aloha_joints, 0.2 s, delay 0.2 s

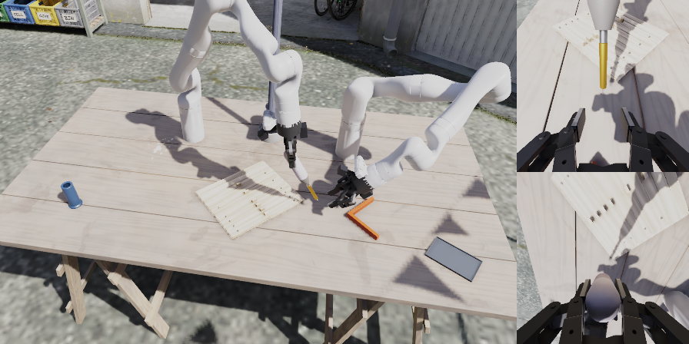R joints 57 32 9 78 -9 62 52, 400 120 229, 5 15 -99, -99 -13 -7, 35. L joints -66 69 -68 119 31 38 77, 400 274 73, 0 -69 -73, -100 0 0, 51. Camera 1323 159 1017, -72 -12 -68, -16 99 0
[-1.153, 1.202, -1.186, 2.084, 0.535, 0.658, 1.352, 0.60, 0.986, 0.561, 0.161, 1.365, -0.165, 1.083, 0.913, 0.41]

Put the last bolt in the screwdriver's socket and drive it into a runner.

[-1.318, 1.260, -1.376, 1.968, 0.366, 0.931, 1.463, 0.59, 0.977, 0.491, 0.131, 1.457, 0.012, 1.084, 1.168, 0.30]
